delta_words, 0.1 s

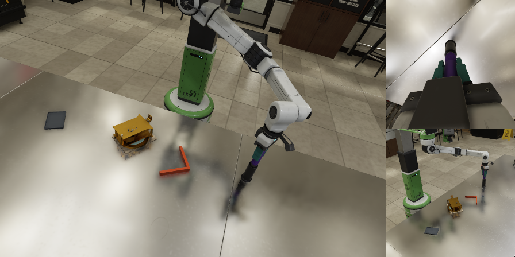R 386 687 629, 0 100 -1, 71 1 71, 30. Base. Camera 846, 12 68 73, 99 -17 0

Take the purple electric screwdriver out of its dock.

R up 28 away 1 tipaway 0 close 29 B500500500
